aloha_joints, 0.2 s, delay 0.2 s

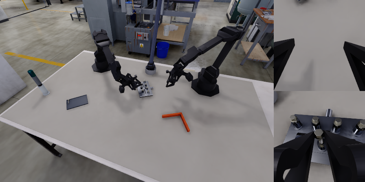R joints 48 33 88 57 70 -110, 262 -11 68, -56 56 -61, 73 68 -6, 13. L joints 50 -10 125 14 51 -47, 238 192 113, 1 -32 -95, -100 0 -1, 66. Camera 967 231 738, -66 -25 -71, -34 94 -2
[0.880, -0.179, 2.187, 0.252, 0.894, -0.824, 1.00, 0.830, 0.572, 1.543, 0.999, 1.221, -1.928, 0.20]

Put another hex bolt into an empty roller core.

[0.880, -0.179, 2.187, 0.252, 0.894, -0.824, 1.00, 0.830, 0.578, 1.543, 0.999, 1.219, -1.928, 0.13]
